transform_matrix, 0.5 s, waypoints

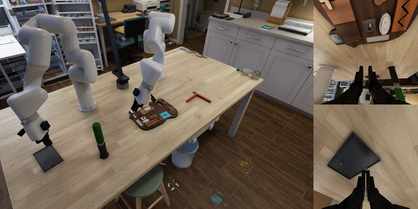R 274 -642 66, 22 8 -97, -76 64 -12, 2. L 398 -159 120, -15 -48 -86, 96 -29 -1, 11. Camera 1099 -630 826, -57 53 -63, 66 75 2
right matrix: -0.613 -0.759 0.222 0.274 -0.763 0.641 0.082 -0.642 -0.205 -0.119 -0.972 0.066; gripper: 0.002
left matrix: 0.245 0.957 -0.155 0.398 0.826 -0.289 -0.484 -0.159 -0.508 -0.010 -0.861 0.120; gripper: 0.011

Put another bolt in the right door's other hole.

right matrix: 0.276 -0.916 0.291 0.287 -0.960 -0.249 0.129 -0.573 -0.046 -0.315 -0.948 0.073; gripper: 0.000
left matrix: 0.207 0.956 -0.208 0.443 0.678 -0.294 -0.674 -0.189 -0.706 -0.001 -0.709 0.145
